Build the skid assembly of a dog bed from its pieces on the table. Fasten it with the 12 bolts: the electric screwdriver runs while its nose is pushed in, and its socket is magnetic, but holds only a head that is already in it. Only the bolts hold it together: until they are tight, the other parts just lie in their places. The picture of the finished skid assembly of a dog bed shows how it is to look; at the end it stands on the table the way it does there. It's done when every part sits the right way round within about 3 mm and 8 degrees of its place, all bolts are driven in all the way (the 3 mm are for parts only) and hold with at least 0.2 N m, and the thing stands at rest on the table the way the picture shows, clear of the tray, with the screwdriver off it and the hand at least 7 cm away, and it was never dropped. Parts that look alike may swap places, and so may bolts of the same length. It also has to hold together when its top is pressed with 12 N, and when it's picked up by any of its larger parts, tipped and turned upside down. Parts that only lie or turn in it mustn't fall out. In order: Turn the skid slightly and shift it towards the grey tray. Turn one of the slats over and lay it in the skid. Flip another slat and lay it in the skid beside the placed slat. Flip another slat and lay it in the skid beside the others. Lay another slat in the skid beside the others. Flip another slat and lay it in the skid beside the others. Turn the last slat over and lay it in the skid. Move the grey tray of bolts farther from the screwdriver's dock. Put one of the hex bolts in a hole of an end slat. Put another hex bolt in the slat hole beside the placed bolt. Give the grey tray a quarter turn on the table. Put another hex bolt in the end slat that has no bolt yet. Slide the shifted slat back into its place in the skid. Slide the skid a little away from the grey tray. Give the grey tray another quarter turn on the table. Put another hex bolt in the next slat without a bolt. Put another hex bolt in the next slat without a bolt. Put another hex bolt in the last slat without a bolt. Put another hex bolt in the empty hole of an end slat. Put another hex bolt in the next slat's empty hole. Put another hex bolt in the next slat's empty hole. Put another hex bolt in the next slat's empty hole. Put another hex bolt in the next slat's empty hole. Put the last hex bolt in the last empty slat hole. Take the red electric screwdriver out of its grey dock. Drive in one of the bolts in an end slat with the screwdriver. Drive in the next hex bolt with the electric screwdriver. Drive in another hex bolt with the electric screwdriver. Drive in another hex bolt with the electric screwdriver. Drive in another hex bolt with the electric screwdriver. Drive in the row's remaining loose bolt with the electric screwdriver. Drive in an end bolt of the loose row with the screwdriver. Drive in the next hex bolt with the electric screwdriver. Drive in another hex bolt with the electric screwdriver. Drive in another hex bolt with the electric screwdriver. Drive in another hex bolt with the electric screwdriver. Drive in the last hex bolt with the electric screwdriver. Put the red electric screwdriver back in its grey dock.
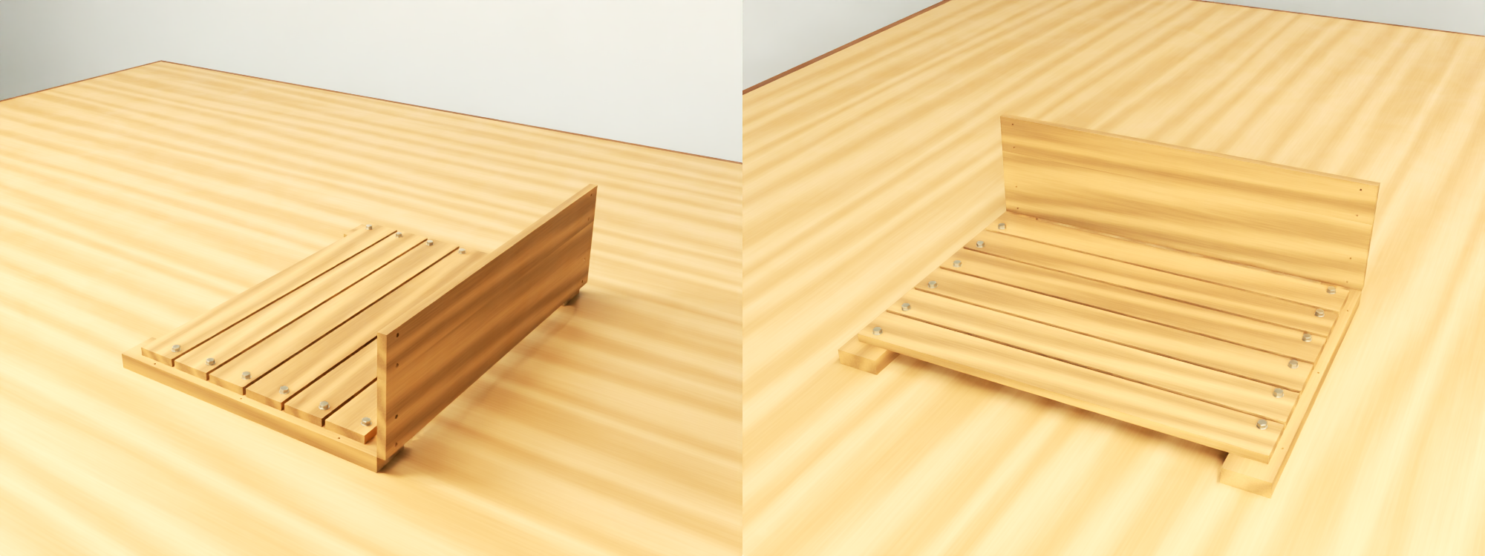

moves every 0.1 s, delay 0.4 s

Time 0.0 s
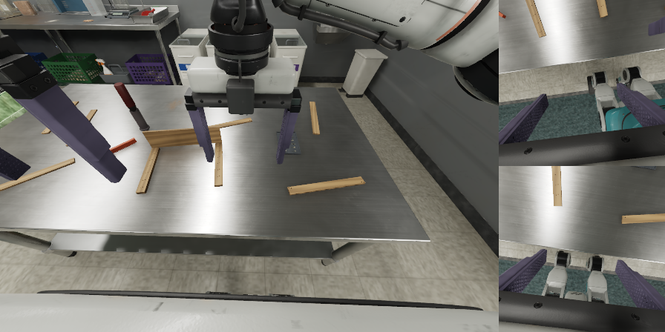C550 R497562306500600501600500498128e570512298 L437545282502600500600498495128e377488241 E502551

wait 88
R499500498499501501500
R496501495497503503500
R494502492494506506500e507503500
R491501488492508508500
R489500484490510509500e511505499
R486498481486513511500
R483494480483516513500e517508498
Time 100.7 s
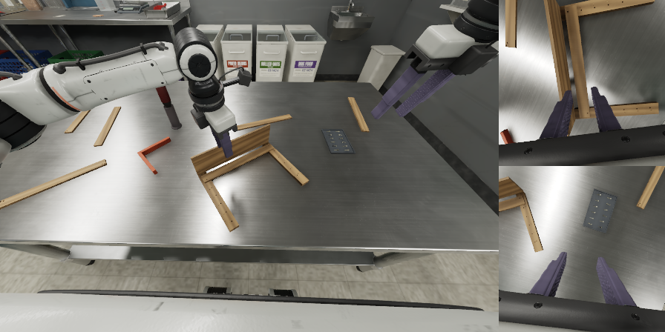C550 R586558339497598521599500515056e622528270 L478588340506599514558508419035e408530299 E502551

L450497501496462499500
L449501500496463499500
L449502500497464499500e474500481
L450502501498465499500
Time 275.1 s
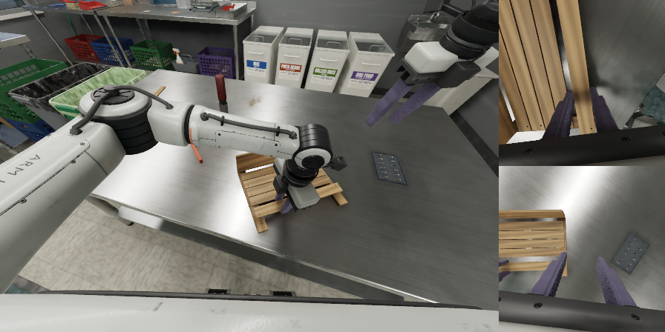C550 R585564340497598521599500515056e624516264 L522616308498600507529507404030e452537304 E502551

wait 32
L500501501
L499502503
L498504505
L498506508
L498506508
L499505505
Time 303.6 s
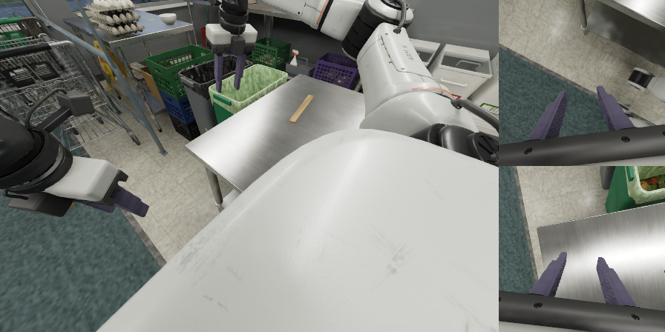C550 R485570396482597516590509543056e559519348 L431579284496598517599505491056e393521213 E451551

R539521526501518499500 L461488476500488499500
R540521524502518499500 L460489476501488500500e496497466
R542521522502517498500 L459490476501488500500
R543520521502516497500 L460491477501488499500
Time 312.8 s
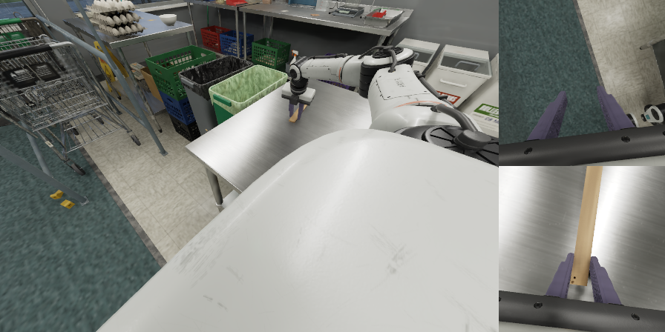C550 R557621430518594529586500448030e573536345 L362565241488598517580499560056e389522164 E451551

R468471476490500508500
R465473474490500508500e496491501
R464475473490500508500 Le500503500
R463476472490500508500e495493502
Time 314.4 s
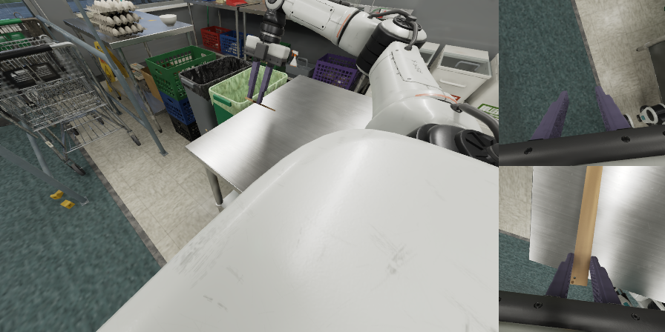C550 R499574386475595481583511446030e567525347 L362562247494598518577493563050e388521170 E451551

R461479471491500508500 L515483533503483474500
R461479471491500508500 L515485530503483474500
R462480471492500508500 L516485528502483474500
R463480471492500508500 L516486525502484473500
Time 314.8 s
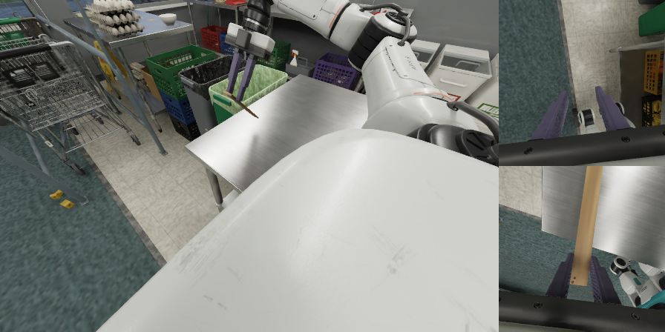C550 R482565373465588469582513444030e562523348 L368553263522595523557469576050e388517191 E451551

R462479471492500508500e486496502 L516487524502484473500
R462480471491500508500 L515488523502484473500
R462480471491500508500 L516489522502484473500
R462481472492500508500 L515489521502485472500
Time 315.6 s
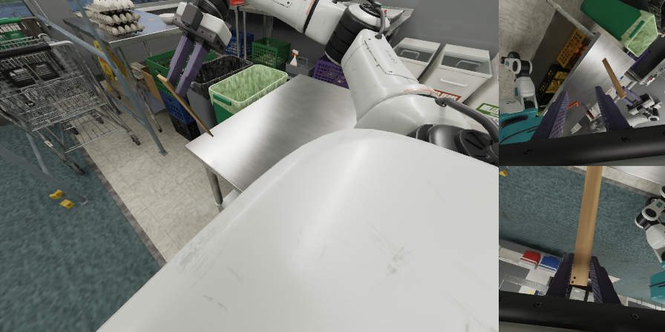C550 R448546348447567448579517440030e549522350 L383539287569552551476450583050e391525209 E451551

R463481472491500508500 L514499519503488474500
R462482471492501508500 L515503520503490479500e505544486
R462483471492501508500e475515498 L516505521503492485500e508538495
R465486473493500507500 L518506522502495491500
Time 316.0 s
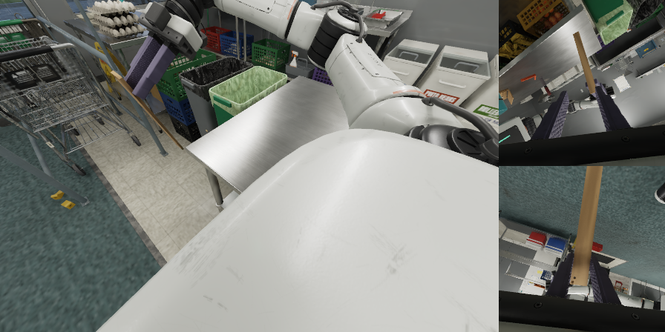C550 R431539335440553440577517439030e540523350 L389537296571520568440466572050e388543197 E451551

R469490477494500505500 L518503523
R477493481496500503500e482508497 L518502521
R485497488498501502500 L517501518e503503512
R493499494 L513501513500500500500
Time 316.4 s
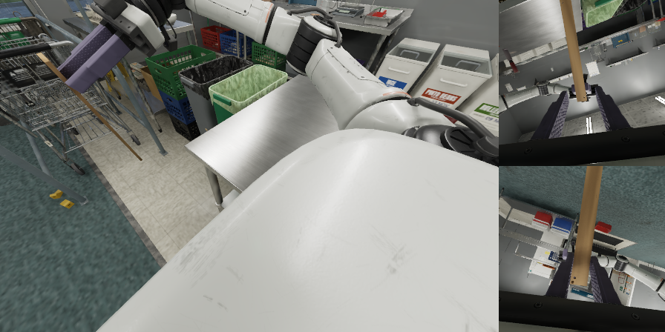C550 R415530322435539435575518436030e529527349 L396537305565500576425480563050e391557194 E451551

L507501509
L503497504
L502500501
hold
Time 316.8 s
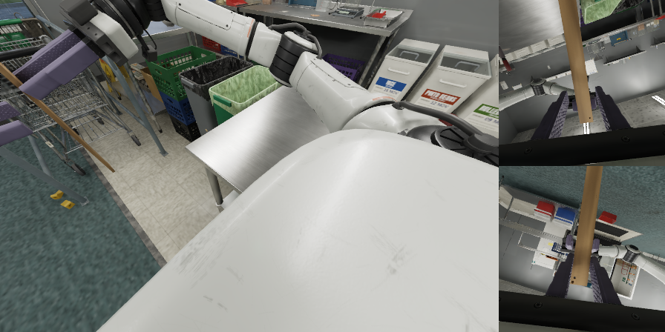C550 R407529316433534434574518435030e523530348 L403538313564500576425481563050e392559199 E451551

hold
hold
hold
B498500500
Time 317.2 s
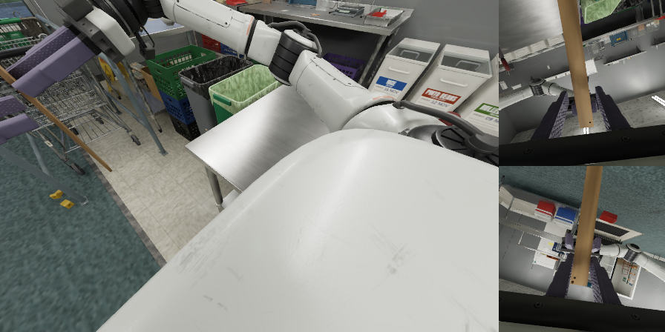C550 R407528316433534434574518435030e523530348 L404537314564500576425481563050e392559200 E451551

B493500500
B484500500
B473500500
B464500500
B456500500
B449500500
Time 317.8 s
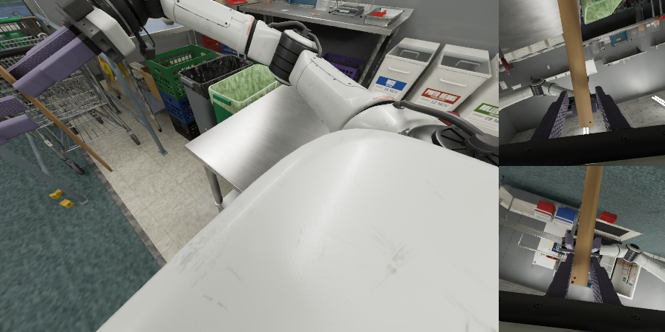C550 R407529316434534434574518435030e524530347 L404538314564500576425481563050e394559199 E451551

B443500500
B439500500
B435500500
B433500500
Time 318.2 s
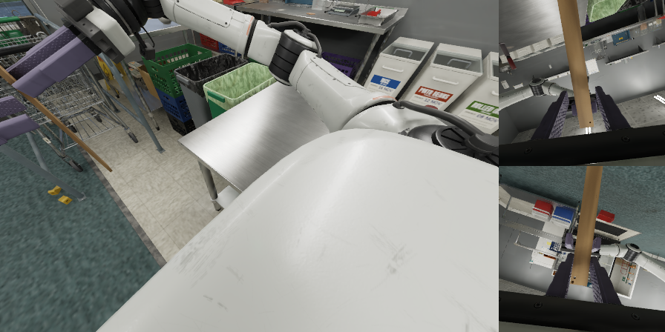C550 R407528316434534434574518435030e525530346 L404538314565500576425481563050e395559198 E451551

B433500500
B435500500
B438500501
B441500501
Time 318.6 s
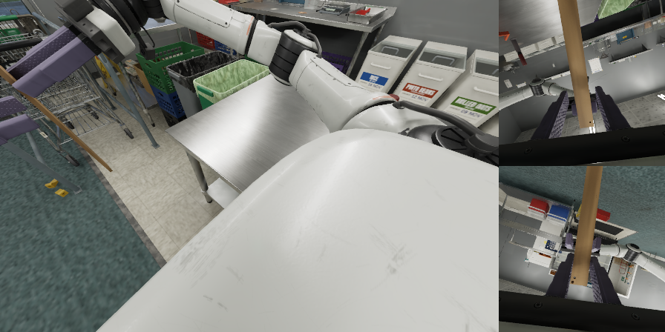C550 R407528316433534434574518435030e526530346 L404538314564500576425481563050e395559197 E451551

B446500500
B453500500
B461500500
B469500500
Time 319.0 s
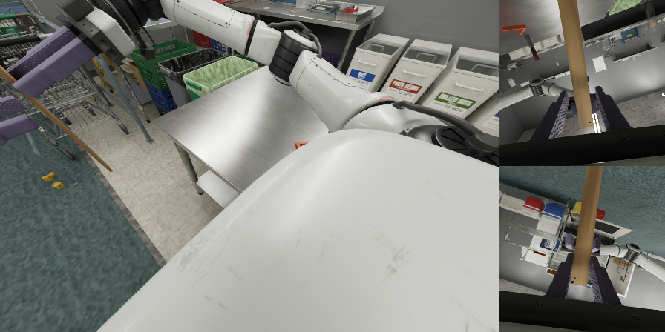C550 R407528316433534434574518435030e525530346 L404537314564500577425480563050e395559198 E451551

B478500500
B487500500
B496500499
R501501503 L500501503 B500500495
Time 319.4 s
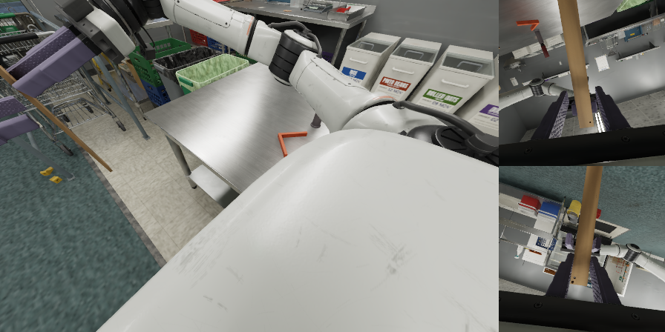C550 R407528316433534434574518435030e524530347 L404537314564500577425480563050e393559199 E451551

R503500505 L503501505500501500500 B501500489
R508499508500502500500 L508500508500503500500 B500500482
R510500510500503500500 L510499510500503500500 B499500475
R511501510500503500500 L511499511500503500500 B499500468
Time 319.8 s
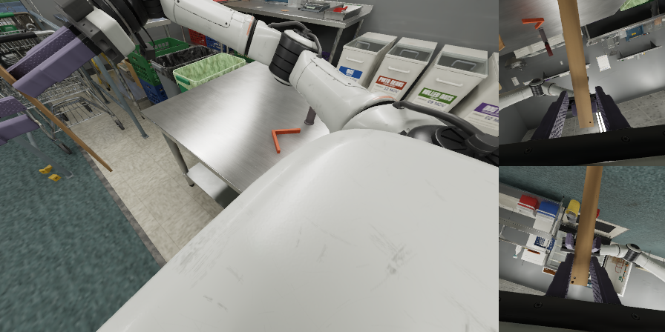C550 R407528316433534434574518435030e523530348 L404537314564500577425480563050e392559201 E451551

R510500510500503500500 L510500511500503500500 B500500462
R510500510500503500500 L510501511500502500500 B500500457
R509500509499502500500 L510500510500502500500 B500500452
R509499508500502500500 L509499508500502500500 B500500446
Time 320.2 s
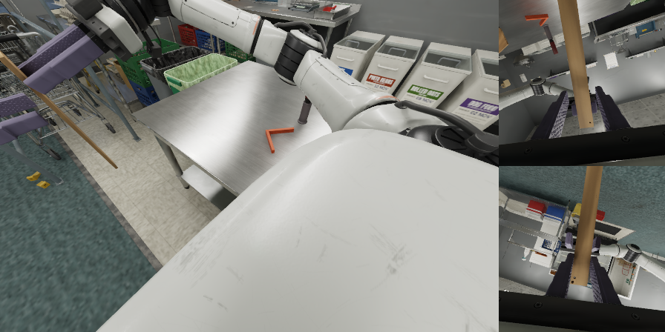C550 R411528320431535436572518433030e530531349 L407537318567500574427481566050e394558207 E451551

R509500508500502500500 L509500508500502500500 B500500441
R509500508500502500500 L508500509500502500500 B500500436
R509500507500502500500 L508500508500502500500 B500500432
R508499506500502500500 L508500507500502501500 B500500429
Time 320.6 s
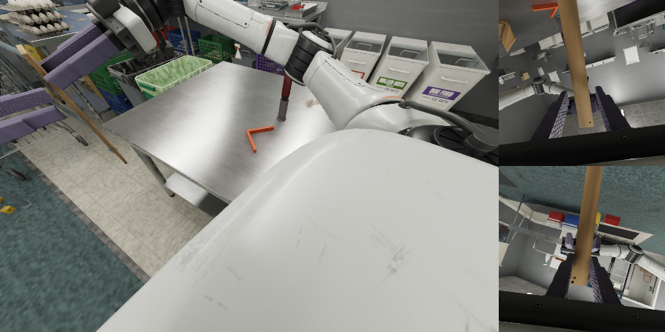C550 R415528324429534439569518430030e536531350 L412537322570499571430481569050e395557214 E451551

R507500505 L507500506 B500500426
R506500505500501500500e508497500 L506499505500501500500 B500500423
R505500505500501500500 L505500504 B500500421
R505499504500501500500 L504499504500501500500 B500500419
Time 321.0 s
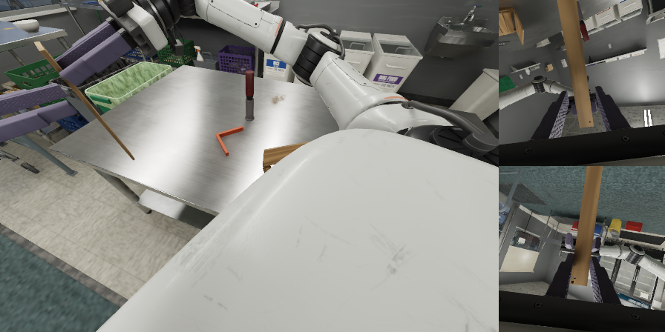C550 R419528327427534441567518428030e542532350 L415538326573500569433481571050e397556219 E451551

R503500502500501500500 L503500503500501500500 B500500418
R502500501 L503500502 B500500418
R502500501 B500500418
L500500500500500500500 B500500418
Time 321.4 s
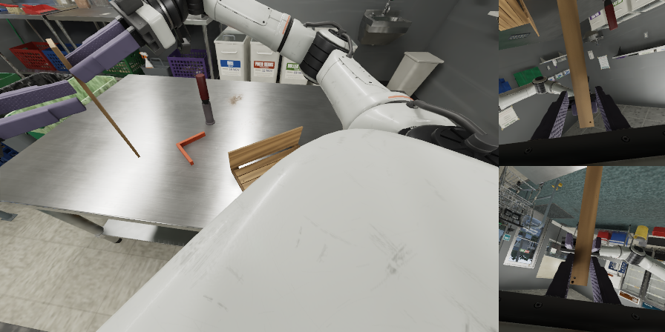C550 R421528330426534443565518426030e545531350 L418537328574500567434480573050e398555222 E451551

R500500500 B500500419
R499500499 L499500499 B500500421
R497500498 L498499498500499500500 B500500423
R496500497 L497499497 B500500426
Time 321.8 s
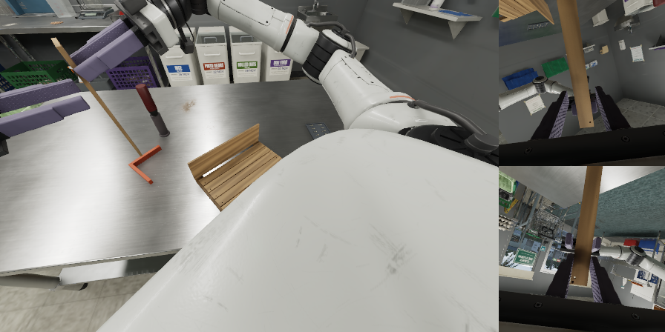C550 R422528330425534443565518426030e546531350 L419537329575500567435480573050e399555223 E451551

R496499496500499500500 L495500496500499500500 B500500429
R495499495 L495501495500498500500 B500500433
R494500495500498500500 L494500495500498500500e495500490 B500500437
R494500494500498500500 L493500494500498500500 B500500442
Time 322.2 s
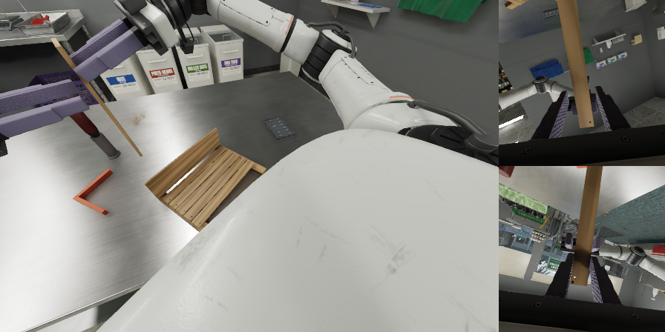C550 R421528330425534443565518426030e545531350 L418537328575500567435480573050e399555222 E451551

R493500494500498500500 L493500494500498500500 B500500446
R492500493500498500500 L493500493500498500500 B500500451
R492500493500498500500 L492500492500498500500 B500500457
R491500492500498500500 L491500491500498500500 B500500463
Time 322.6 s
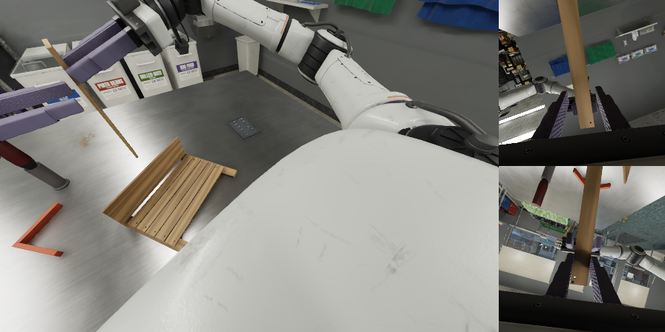C550 R419528328427534441566518427030e541531350 L416537326573500568433480571050e397555218 E451551

R490500491500497500500 L490500490500497500500 B500500470
R490500490501497500500 L490500490500497500500 B500500476
R490500490500498500500 L489500489500497500500 B500500482
R490500490500498500500 L490500490500497500500 B500500488
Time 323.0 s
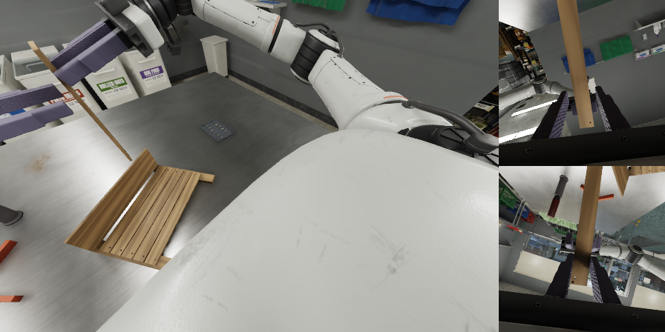C550 R416528325428534439568518429030e535531350 L412537323571500571431480569050e395556212 E451551

R490500490500497500500 L491500490500497500500
R490499490500497500500 L490500489500498500500
R492500491500498500500 L492500490500498500500
R495500495 L496500495
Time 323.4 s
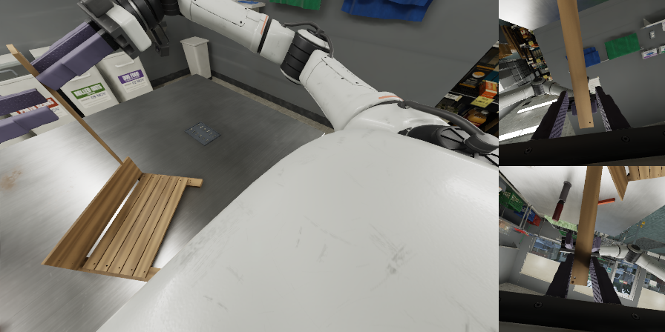C550 R411528321431534436571518432030e528530349 L408537318567500574428480566050e393558205 E451551

R498500498 L499500498
hold
R500500500
R500500500500499501500
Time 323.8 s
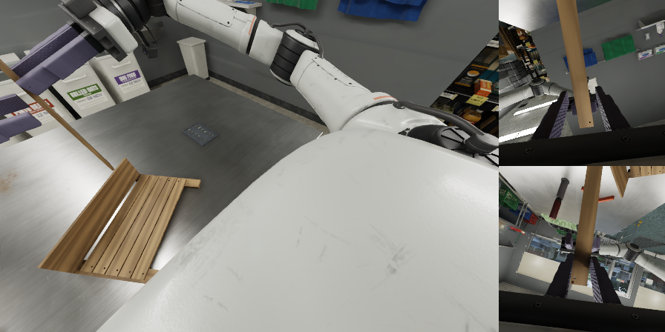C550 R408528317433534434574518435030e523530348 L405537314565500576425481563050e393559200 E451551

hold
R500500500500500500500
R500500500500500500500
E506500
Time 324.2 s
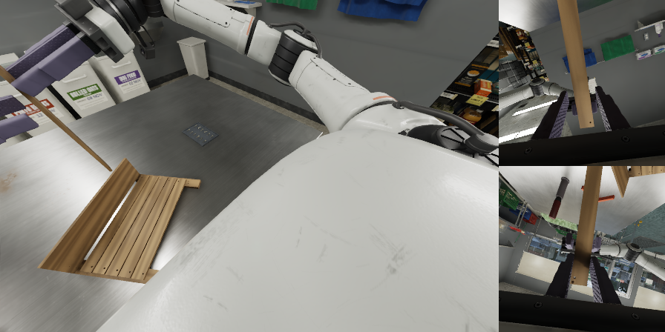C550 R407528316433534434574518435030e522531348 L404537314565500576425480563050e392559200 E451551

E527500
E559500
E592500
E617500
E629500
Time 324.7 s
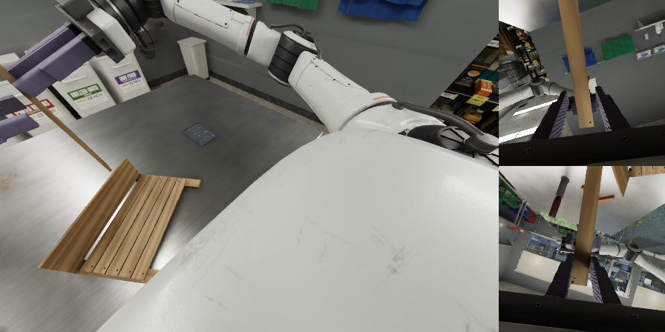C550 R409528318433534434573519435030e524531348 L405537316566500575426480565050e392559202 E452551

E624500
E605500
E572500
hold
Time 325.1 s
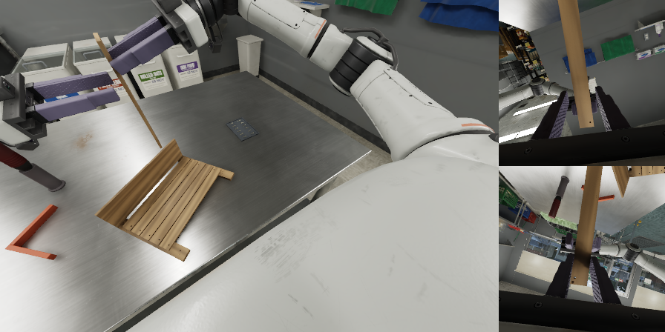C550 R450528346412534466542519411030e568531329 L446537346590500544457480588050e389559246 E475551

hold
hold
hold
hold
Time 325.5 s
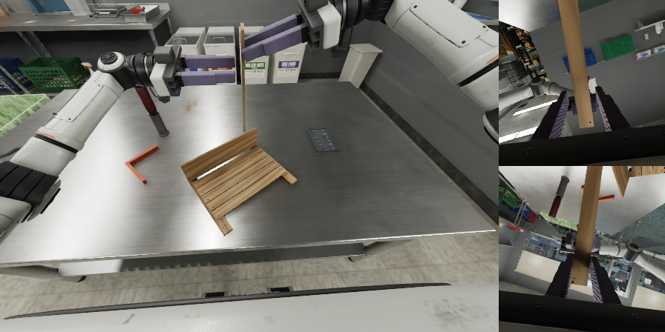C550 R503528357406534506501519402030e602531291 L499537358600500502498480598050e406559291 E500551

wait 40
L501500500
L503500500
L506500499
L507500499
L508501500
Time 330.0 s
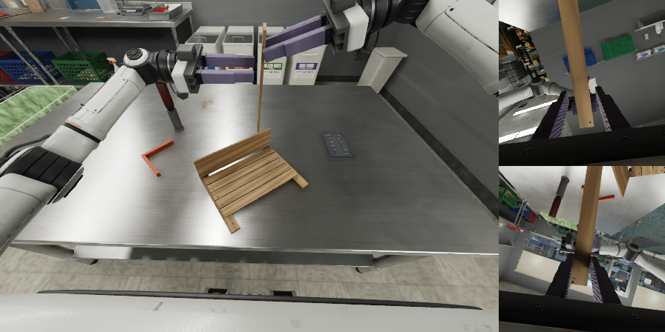C550 R507528357406534509497519402030e604531288 L503537357600500499501480598050e408559294 E502551

L507501500
L506501500
L504500499
hold
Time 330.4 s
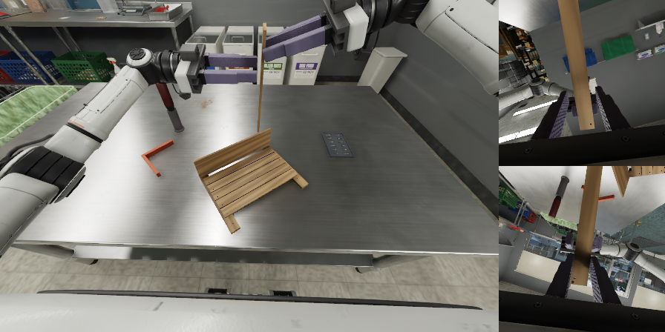C550 R507528357406534509497519402030e604531288 L506537357600500498502480598050e409559295 E502551

L500500500
L500500500500500500475
L500500500
hold
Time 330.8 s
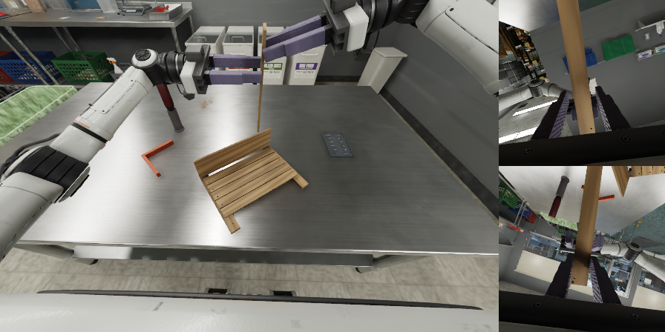C550 R507528357406534509497519402030e604531288 L508537357600500498502480598050e410559295 E502551

hold
hold
hold
hold
L500500500500500500494
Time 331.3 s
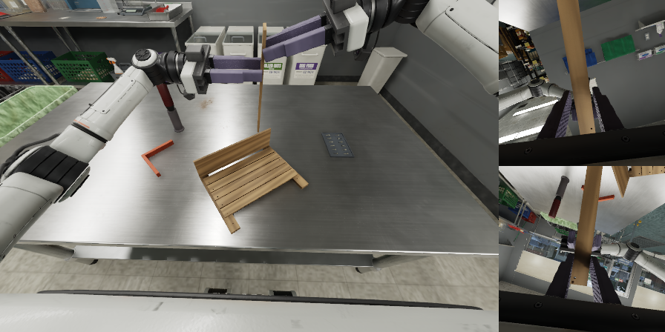C550 R507528357406534509497519402030e604531288 L508537357600500499501480598031e410559295 E502551

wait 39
R500500500500500500516
hold
hold
hold
hold
hold
R502499500500500500510
R507498499
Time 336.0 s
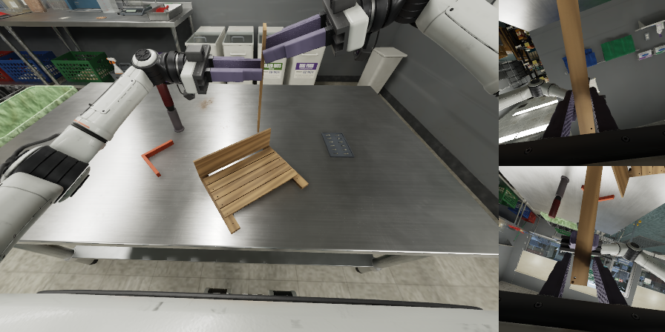C550 R507528357406534509497519402046e604531288 L508537357600500498502480598030e410559295 E502551

R515496498501499499500 L499501499500501501500
R524495496503497497500 L499502498500503505500
R532497494506493494500 L499505495500505510500
R538503491510488489500 L498508492500508516500
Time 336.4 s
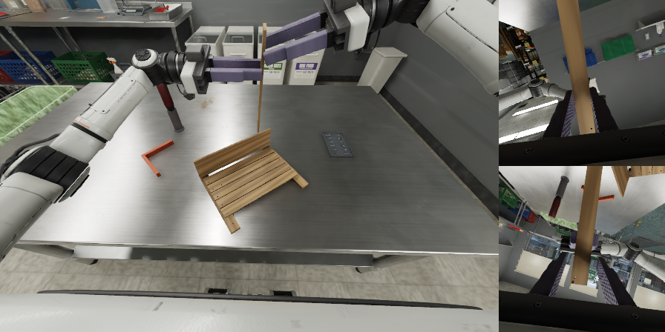C550 R508528356406534509497519402056e605531287 L508537357600500499502480598030e410559295 E502551

R540509489513484485500 L496511489500512521500
R539514489515481483500 L496513487501514524500
R539518489516480482500e491481504 L497515486503515526500
R539520489517479481500 L496515485505516526500
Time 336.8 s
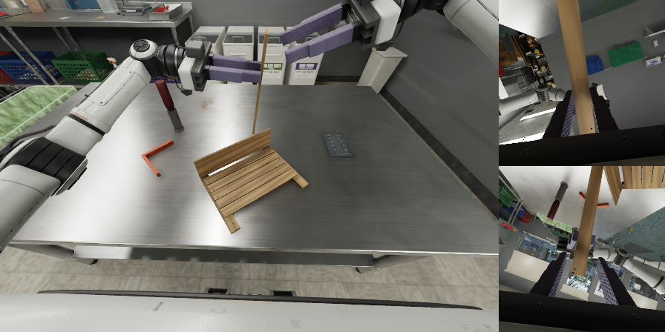C550 R522527354409542503510527404056e606528286 L507540355598515491512481598030e411552298 E502551

R539521489517479480500 L495515483506517525500
R538522490517479480500 L495515483507518524500
R538522491517479480500 L495516483509519522500
R538523491517480481500 L496517483511520521500
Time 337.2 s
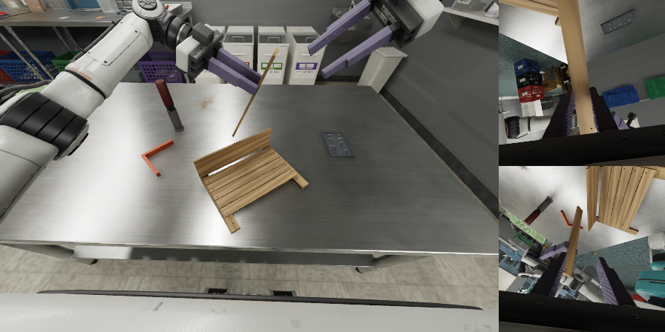C550 R539534348425565491545542421056e604520287 L506546349582550471540488591030e423535304 E502551

R537523492517480481500e517497486 L496517482511521520500e522483498
R537522493516480481500 L496517482512521518500
R536521494516480481500 L496518482513522515500
R535522494517479481500 L497519482513523513500e500491498
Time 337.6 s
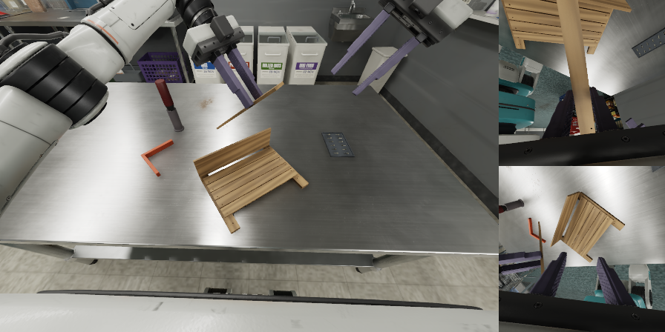C550 R556544344450586492578541452056e607518284 L503554341549578461567495574030e439523305 E502551

R533521495516480482500 L498519482513524511500e496484497
R530519496514483484500 L499519481513525509500
R524516497512486487500 L499520480512526507500e493495499
R517512498508490491500 L500522480511527505500
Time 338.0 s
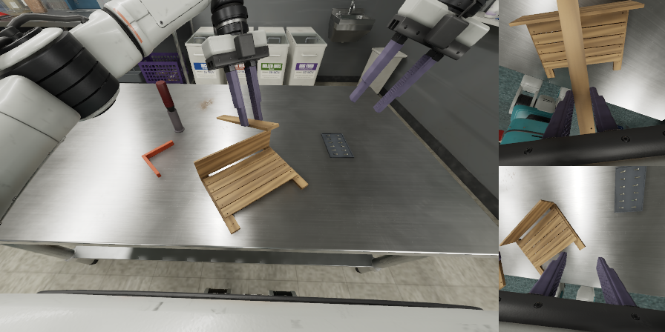C550 R573556341478597505597522489056e616520276 L501563332515593467588502547030e442519304 E502551

R510507499504494495500 L502522479510528503500
L503524478508529501500
R500501500 L503526478507529500500e494505501
L504527478505529500500
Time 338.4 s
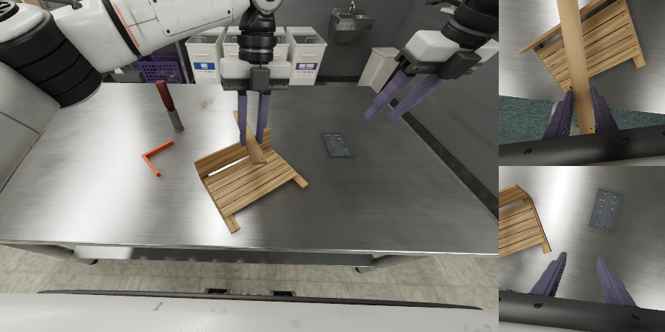C550 R584563340495598520599502513056e623523268 L500573324494599485599508509030e439516304 E502551

L505528478504529500500
L505531478502530499500
L504534480501530499500
L503538483501528499500
